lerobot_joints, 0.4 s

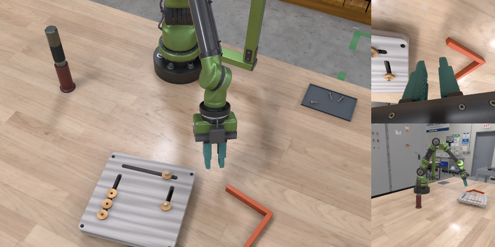R joints -26 20 15 114 -26 30 14, 358 272 101, 31 18 -93, -53 85 -1, 22. Camera 917 466 957, -57 -28 -77, -44 90 1
{"j1.pos": -25.9, "j2.pos": 20.1, "j3.pos": 14.8, "j4.pos": 114.4, "j5.pos": -26.1, "j6.pos": 30.4, "j7.pos": 13.9, "grip.pos": 23}

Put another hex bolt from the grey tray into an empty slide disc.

{"j1.pos": -23.4, "j2.pos": 16.8, "j3.pos": 24.5, "j4.pos": 120.6, "j5.pos": -21.6, "j6.pos": 26.7, "j7.pos": 1.9, "grip.pos": 24}
